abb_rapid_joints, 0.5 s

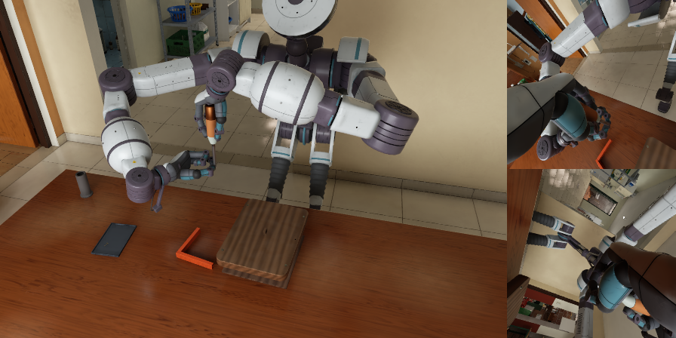R joints 116 58 -105 98 -8 105 -12, 516 -180 242, -34 94 -4, -94 -34 10, 0, tips 26 50 133, 28 66 135, 9 55 83. L joints 124 17 -73 106 -66 76 145, 518 -182 362, 7 2 -100, 55 83 5, 25, tips 21 -34 152, 33 -78 154, 8 -79 154. Torso joints 389. Base. Camera 1537 259 971, -79 -24 -56, -28 96 -2
T_ROB_R: MoveAbsJ [116.5,57.7,-105.0,98.1,-8.2,105.2,-12.1], vmax, fine, tool0;
T_ROB_R: g_MoveTo 0.0;
T_ROB_R: Set_thumb [26.1,49.6,132.8];
T_ROB_R: Set_index [27.6,66.3,135.2];
T_ROB_R: Set_middle [9.0,54.8,82.9];
T_ROB_L: MoveAbsJ [123.7,17.4,-73.5,105.6,-65.6,76.2,145.4], vmax, fine, tool0;
T_ROB_L: g_MoveTo 24.6;
T_ROB_L: Set_thumb [20.8,-33.8,152.5];
T_ROB_L: Set_index [32.9,-78.3,153.8];
T_ROB_L: Set_middle [8.3,-79.1,153.6];
Set_torso [389.3];
Set_base [0.0,0.0,0.0];

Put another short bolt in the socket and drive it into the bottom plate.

T_ROB_R: MoveAbsJ [116.7,57.7,-105.0,98.2,-8.1,105.1,-11.9], vmax, fine, tool0;
T_ROB_R: g_MoveTo 0.3;
T_ROB_R: Set_thumb [24.1,51.2,132.1];
T_ROB_R: Set_index [28.6,64.1,133.2];
T_ROB_R: Set_middle [9.0,54.8,83.0];
T_ROB_L: MoveAbsJ [123.4,17.4,-73.7,105.8,-65.8,76.0,145.4], vmax, fine, tool0;
T_ROB_L: g_MoveTo 9.6;
T_ROB_L: Set_thumb [23.3,-57.9,145.5];
T_ROB_L: Set_index [30.8,-67.5,150.5];
T_ROB_L: Set_middle [8.8,-69.1,149.6];
